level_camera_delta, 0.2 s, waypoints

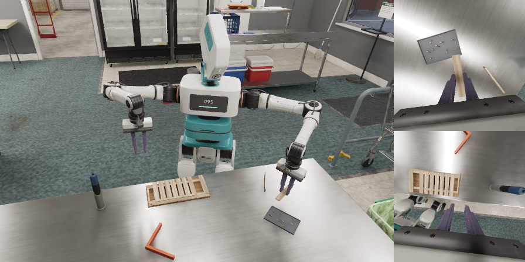R -249 772 995, 0 100 0, -98 0 -21, 32. L 466 955 923, 0 100 1, -72 0 70, 23. Base. Camera 1035, 2 55 83, 100 -3 0

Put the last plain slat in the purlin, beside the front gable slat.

R500500500 L450499510501527500477 B500500500
